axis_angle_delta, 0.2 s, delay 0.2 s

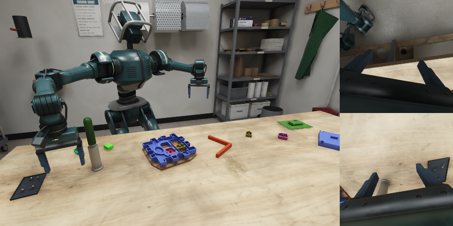R 498 -553 115, 0 0 -100, -34 -94 -1, 92. L 371 290 157, 0 0 -100, 79 61 0, 110. Base. Camera 1083 -604 466, -70 62 -35, 67 74 -2

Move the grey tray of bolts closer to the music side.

right position: -7.7 -6.0 0.0; rotation: 0.00 0.30 -0.96 1.3
left position: 0.0 0.0 0.0
base: 0.0 0.0 0.0
